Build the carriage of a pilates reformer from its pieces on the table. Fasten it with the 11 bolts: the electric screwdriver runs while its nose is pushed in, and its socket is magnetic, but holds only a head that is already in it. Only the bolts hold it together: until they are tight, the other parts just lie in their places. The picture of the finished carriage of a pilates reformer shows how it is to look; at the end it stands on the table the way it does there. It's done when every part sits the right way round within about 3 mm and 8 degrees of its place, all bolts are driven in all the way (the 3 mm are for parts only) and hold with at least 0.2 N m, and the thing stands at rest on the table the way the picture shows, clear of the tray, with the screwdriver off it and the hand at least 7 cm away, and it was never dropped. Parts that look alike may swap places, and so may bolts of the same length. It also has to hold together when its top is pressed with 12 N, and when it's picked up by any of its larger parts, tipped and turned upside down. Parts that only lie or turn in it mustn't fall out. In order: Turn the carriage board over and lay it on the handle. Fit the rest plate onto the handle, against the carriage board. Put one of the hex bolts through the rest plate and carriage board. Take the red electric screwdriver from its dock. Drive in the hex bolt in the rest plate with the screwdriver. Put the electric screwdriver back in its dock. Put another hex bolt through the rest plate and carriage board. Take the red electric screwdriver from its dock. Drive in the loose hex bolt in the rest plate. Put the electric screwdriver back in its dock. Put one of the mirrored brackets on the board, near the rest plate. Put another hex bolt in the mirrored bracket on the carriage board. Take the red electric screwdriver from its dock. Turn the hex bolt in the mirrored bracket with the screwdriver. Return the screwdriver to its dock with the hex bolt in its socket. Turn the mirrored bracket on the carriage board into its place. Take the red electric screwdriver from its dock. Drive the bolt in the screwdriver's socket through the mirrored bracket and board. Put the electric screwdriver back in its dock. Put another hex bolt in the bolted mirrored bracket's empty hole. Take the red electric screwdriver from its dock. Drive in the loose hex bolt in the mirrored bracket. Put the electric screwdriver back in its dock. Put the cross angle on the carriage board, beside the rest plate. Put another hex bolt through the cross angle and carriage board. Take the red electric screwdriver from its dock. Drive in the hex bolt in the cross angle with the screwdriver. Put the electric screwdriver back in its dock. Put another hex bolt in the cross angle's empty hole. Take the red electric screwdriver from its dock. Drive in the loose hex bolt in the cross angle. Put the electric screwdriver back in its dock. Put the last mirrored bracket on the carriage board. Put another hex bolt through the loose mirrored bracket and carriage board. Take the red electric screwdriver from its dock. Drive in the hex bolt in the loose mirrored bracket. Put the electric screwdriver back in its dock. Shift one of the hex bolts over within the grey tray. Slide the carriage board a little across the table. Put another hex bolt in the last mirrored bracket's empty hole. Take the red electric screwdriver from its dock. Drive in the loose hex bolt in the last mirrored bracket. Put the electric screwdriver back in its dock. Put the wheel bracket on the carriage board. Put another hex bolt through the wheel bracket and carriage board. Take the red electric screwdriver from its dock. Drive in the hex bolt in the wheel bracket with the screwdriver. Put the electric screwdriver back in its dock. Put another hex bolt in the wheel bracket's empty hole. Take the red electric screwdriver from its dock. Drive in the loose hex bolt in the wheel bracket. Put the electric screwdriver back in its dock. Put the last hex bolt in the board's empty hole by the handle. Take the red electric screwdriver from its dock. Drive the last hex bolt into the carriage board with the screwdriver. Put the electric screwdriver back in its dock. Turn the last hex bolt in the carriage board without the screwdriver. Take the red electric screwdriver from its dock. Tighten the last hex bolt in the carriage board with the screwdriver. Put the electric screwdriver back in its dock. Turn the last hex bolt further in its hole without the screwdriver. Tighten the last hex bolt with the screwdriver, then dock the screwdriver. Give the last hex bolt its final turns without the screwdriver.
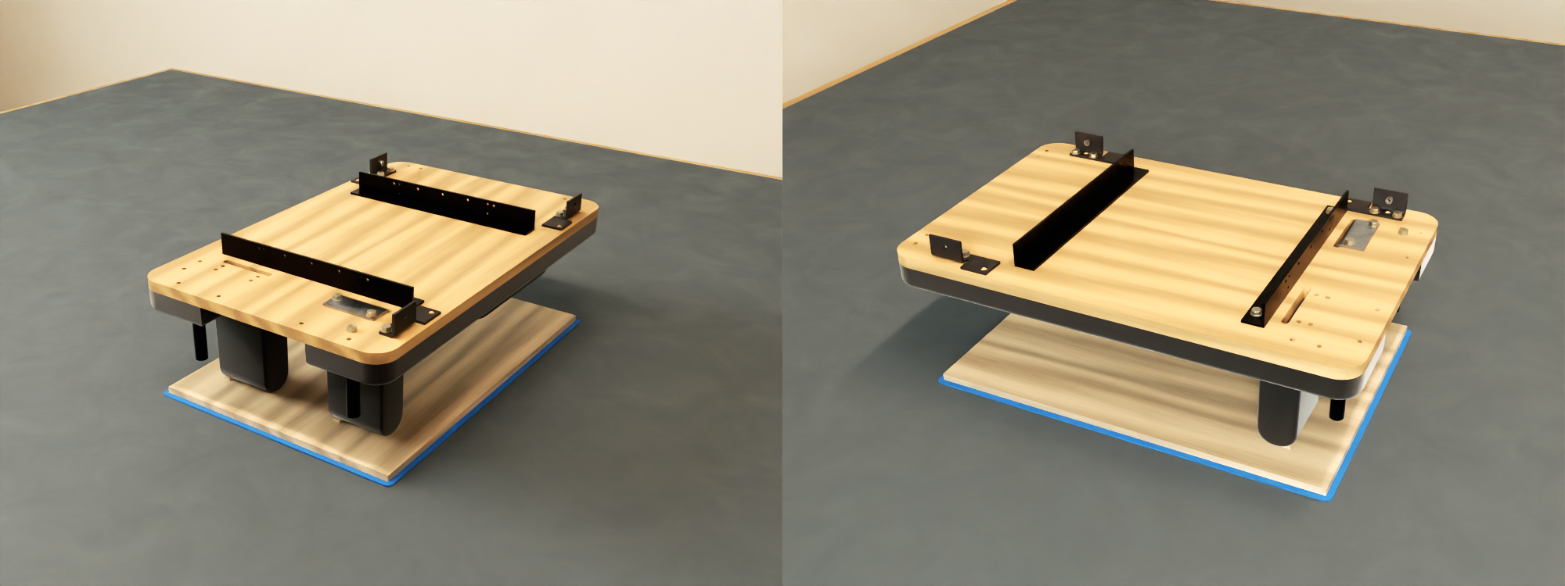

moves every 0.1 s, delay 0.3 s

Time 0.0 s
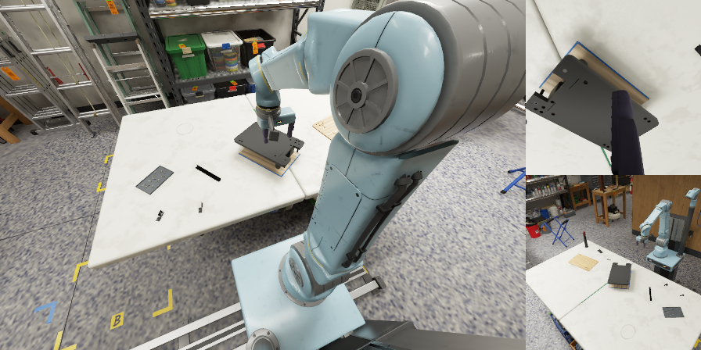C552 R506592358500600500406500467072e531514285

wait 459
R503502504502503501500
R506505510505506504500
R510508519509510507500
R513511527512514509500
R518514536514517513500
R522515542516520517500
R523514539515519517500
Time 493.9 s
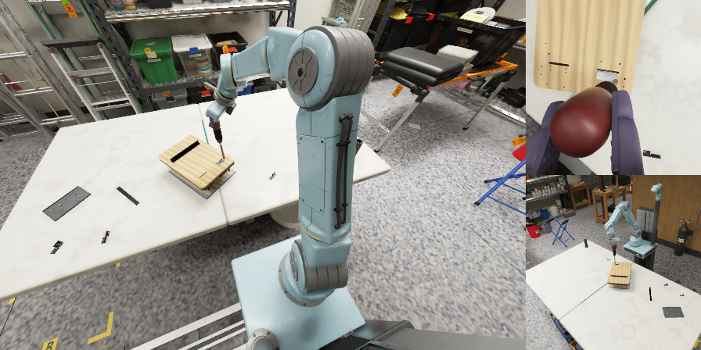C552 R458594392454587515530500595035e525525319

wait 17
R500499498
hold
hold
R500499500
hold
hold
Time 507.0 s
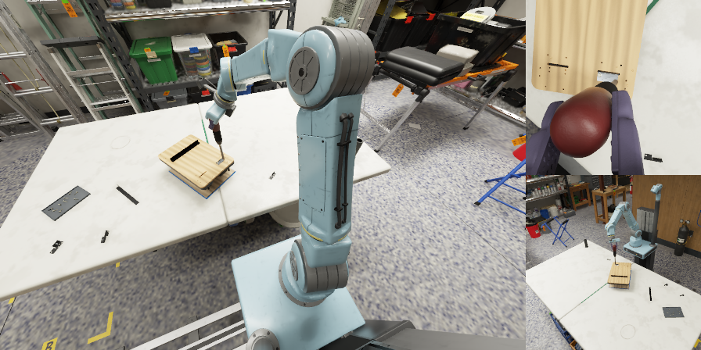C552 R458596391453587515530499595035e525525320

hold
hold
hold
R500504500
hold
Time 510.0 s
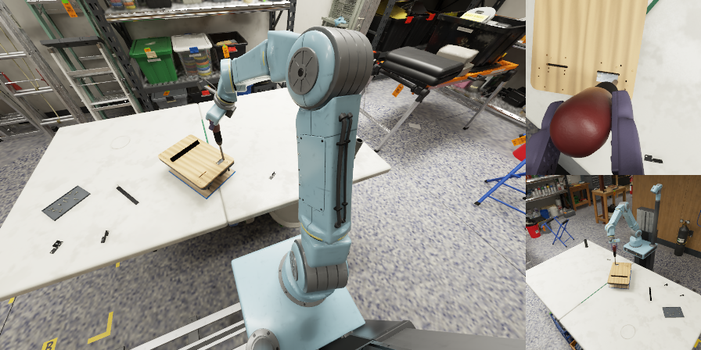C552 R458597391453587515530500595035e526526320

R500504500
hold
hold
R499505500
hold
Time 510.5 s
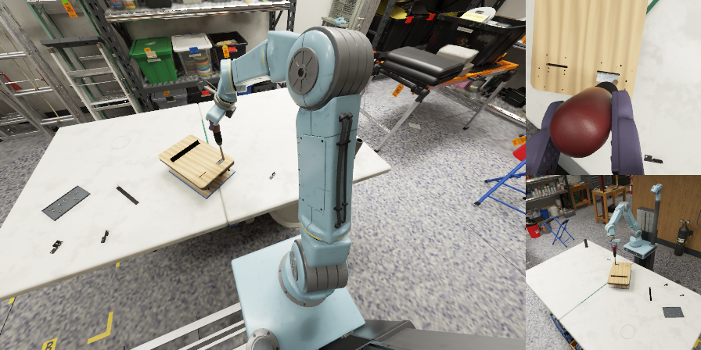C552 R458597391453587515530499595035e526525320

hold
hold
R500506500
hold
R500507500
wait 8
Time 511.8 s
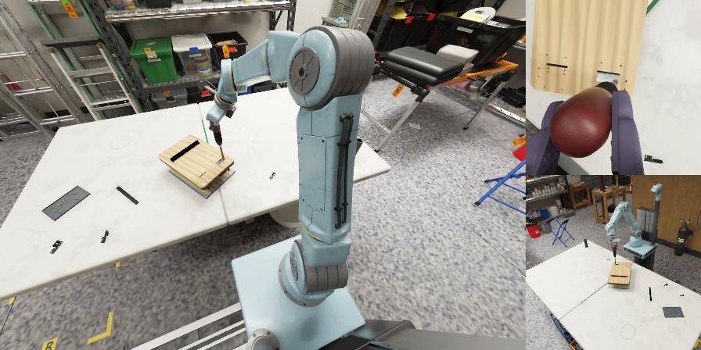C552 R458597391453587516530499595035e526525320

hold
hold
hold
hold
hold
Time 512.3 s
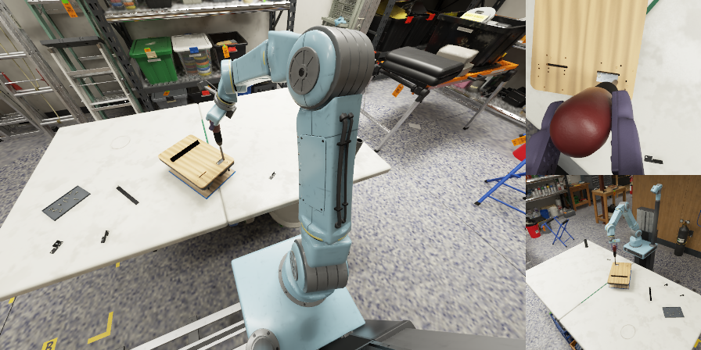C552 R458597391452587516530499595035e526525320

hold
R500502500
R500499501
R501496501
R501494501
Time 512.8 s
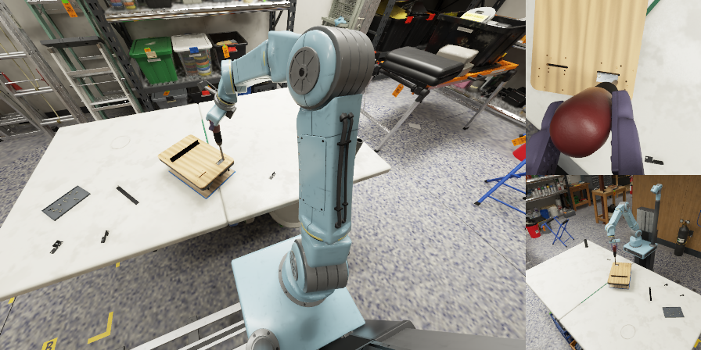C552 R458597391452586516530500595035e526525320

R501489500
R502485499
R501489499
hold
hold
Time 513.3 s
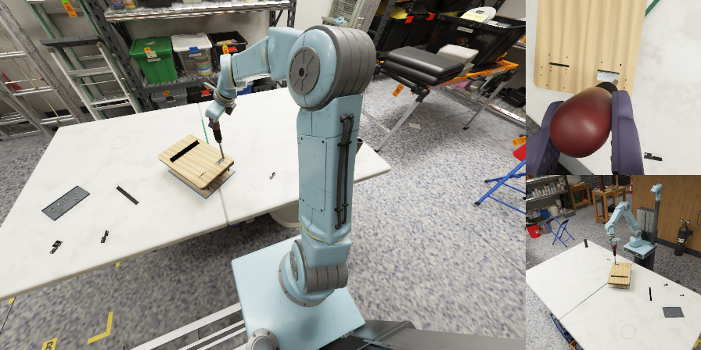C552 R458593391453587515530499595035e526525319

hold
hold
R500499500
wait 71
R500495500
R501488500
R508483501502496498500
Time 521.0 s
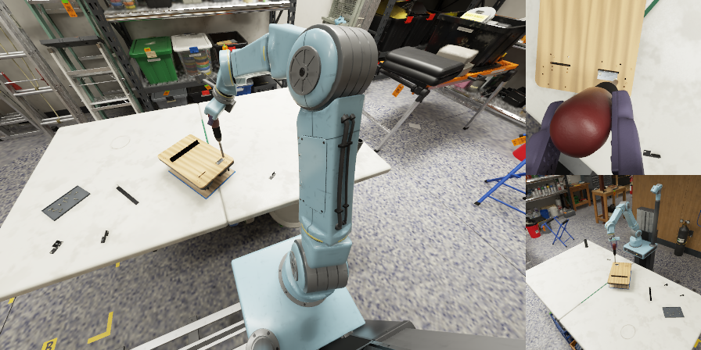C552 R458592391453587515530499595035e526524318

R518482502504491496500
R530486503506485493500
R541492505507479489500
R549497506508474487500
R553499505508473487500
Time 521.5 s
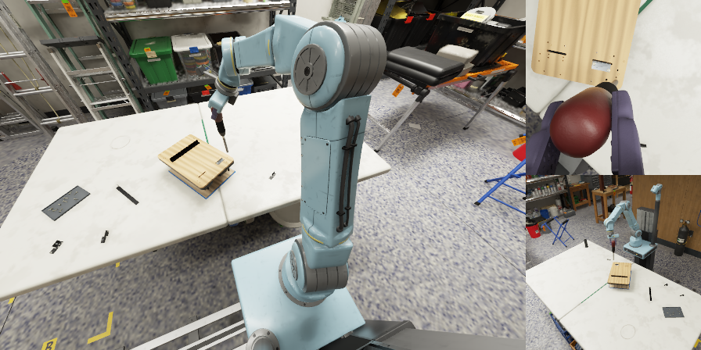C552 R464585391456588515521494598035e527523316

R556499504507472488500e519500498
R557500503505471488500
R557501506504471488500
R554500509504470488500
R554501510503470488500
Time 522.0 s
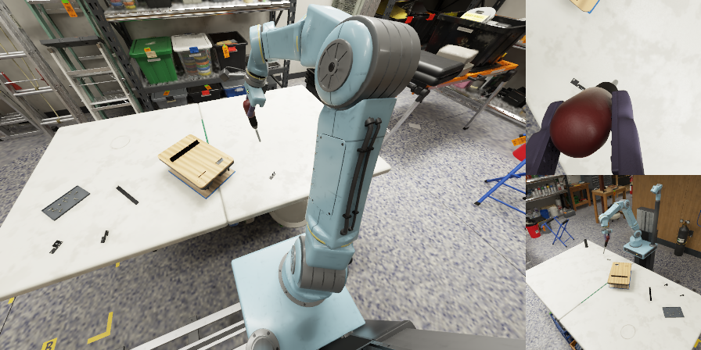C552 R491583394471595510469481593035e535522314

R554502508502471488500
R556501507501470489500
R557501507499469489500e519506508
R557501507498470490500
R556499506498470490500
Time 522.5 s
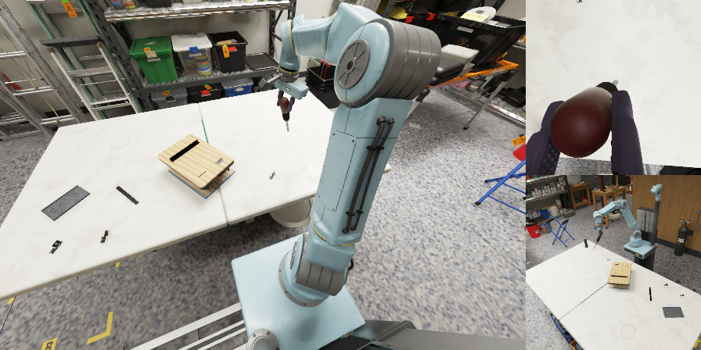C552 R521584398489599504421489560035e543523316

R554499507497470490500
R553500509495470490500
R555499509494469491500
R554497507494470492500
R554496506493470492500
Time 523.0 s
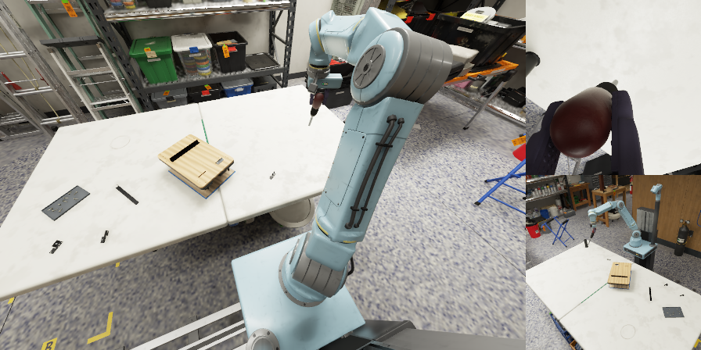C552 R552584401507600498400507507035e553527321

R554499507491470492500e517513513
R555500507490470492500
R556501507489471493500
R555500507488471493500
R553498507487471493500
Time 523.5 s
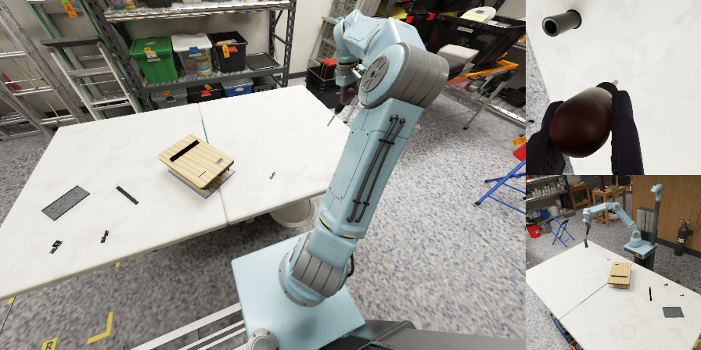C552 R581583405524597492415517451035e561533327

R549496505488474494500
R543497504488477495500
R535499503490482496500
R526502502493487498500
R517504501496492499500
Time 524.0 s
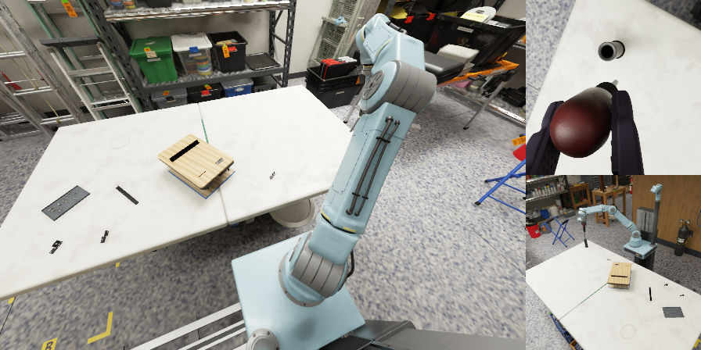C552 R611583408541590486453508412035e568542336

R508506501
R501506501500499499500
R500504501
R500501500
hold
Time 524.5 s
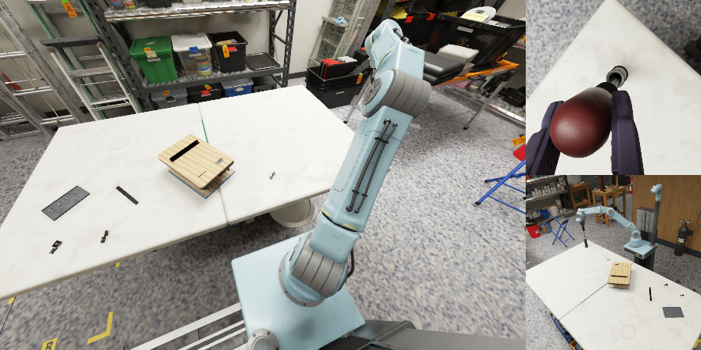C552 R621585409546587485469500405035e572547339

hold
hold
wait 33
R500501500e504501499
R500507500
R500516500
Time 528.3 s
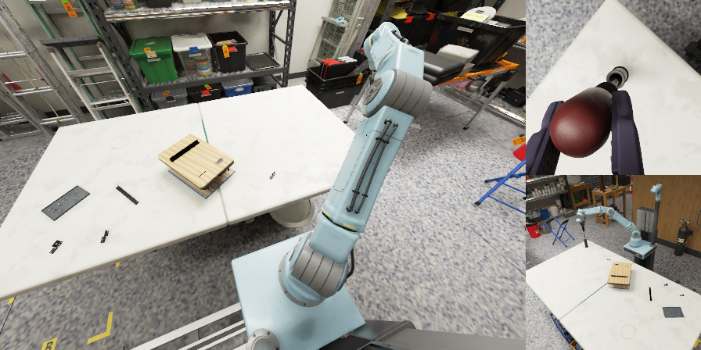C552 R621586409547587485469500405035e572547339

R499524501
R499531501
R499535501
R499536501500500499500
R500533501
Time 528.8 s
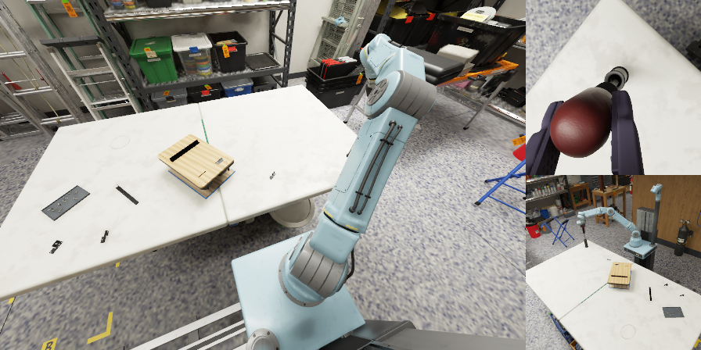C552 R621595409547587485469500405035e575548338

R501527500e509508502
R500518499
R500512499
hold
R500501500
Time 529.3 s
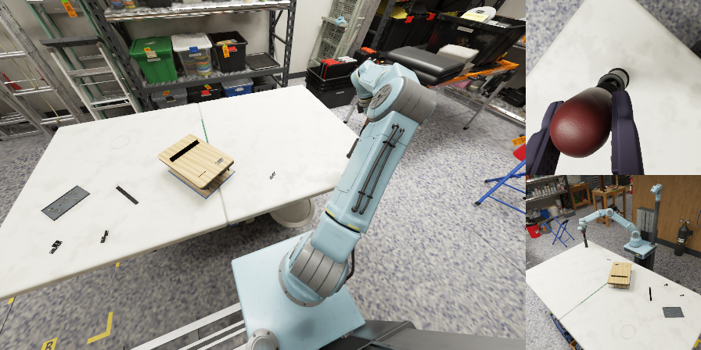C552 R621613409547587485469500405035e578551339

hold
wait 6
R500501500
R500503500
R501504499
R501503499
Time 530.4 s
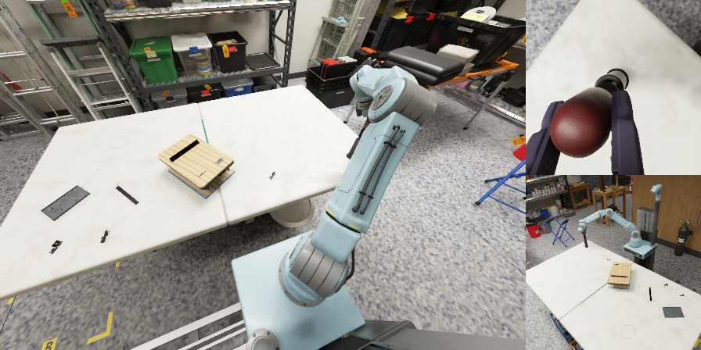C552 R621615409547587485469500405035e579552340

hold
R500501500
R499501500
hold
R499500500
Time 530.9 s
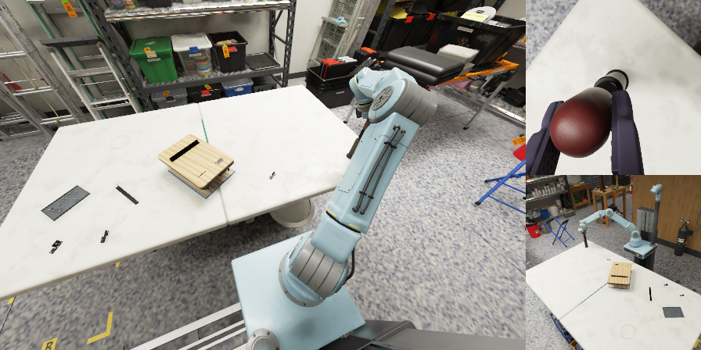C552 R621617409547587485469500405035e580553340

R500500499
R500501499
hold
R500499500
hold
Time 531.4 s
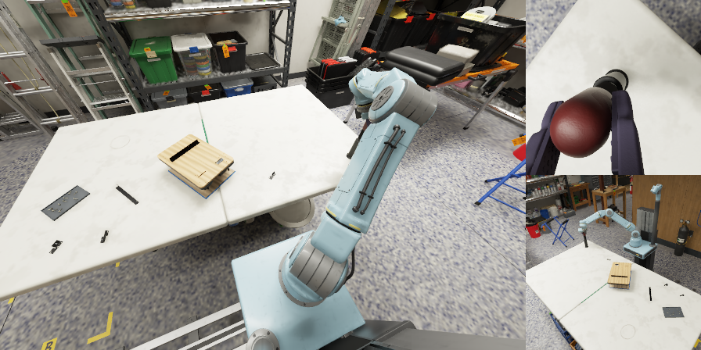C552 R621618409548587485469501405035e580553340

hold
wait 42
R500500500500500500515
R500500500500500500511
hold
hold
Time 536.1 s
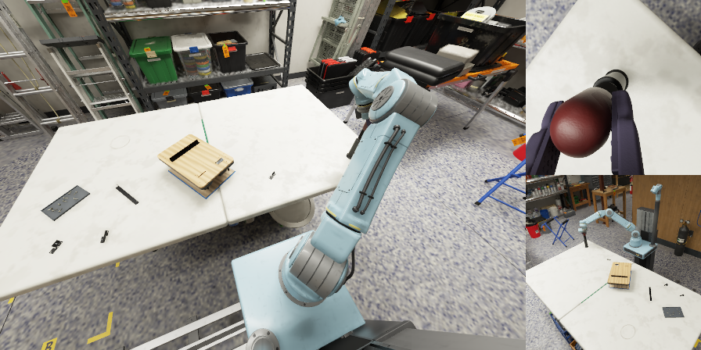C552 R621618409547587485469501405035e580553340

hold
R500500499
R499500498
R499499498
R499497498
R499492498
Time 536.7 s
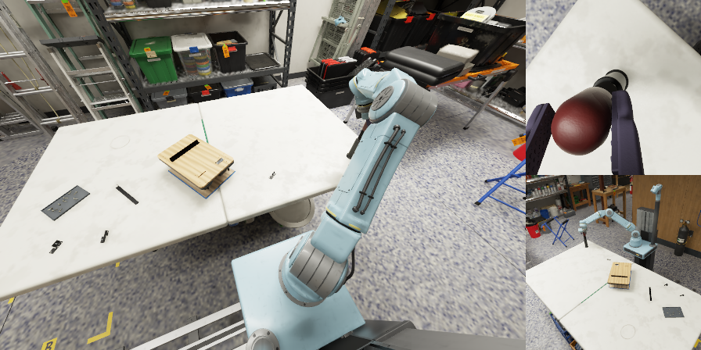C552 R621618409547587485469501405046e580553340

R499487498
R500482499
R500477500
R499475500
R499475501
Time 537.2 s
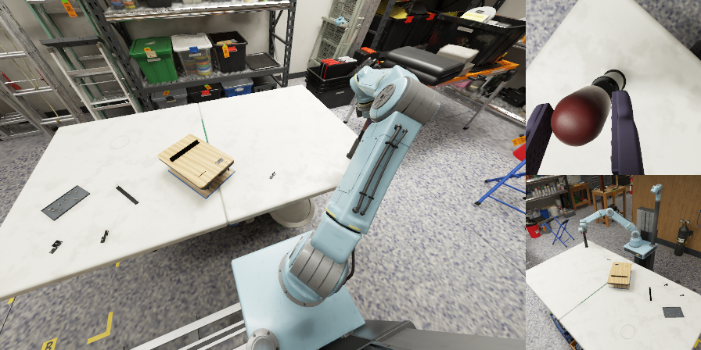C552 R621614408547587485469501405046e579551338

R499477500
R497481499500501500467
R488490496503505501500
R477502494506510502500
R466513492509515502500e496488488
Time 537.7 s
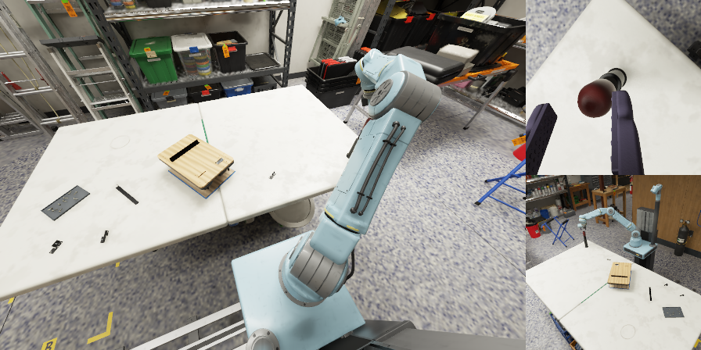C552 R620601408547587485469501405046e576547337

R459520491511518502500
R456523490511520503500
R455524490511521504500
R455525490510522504500
R457524489510522504500
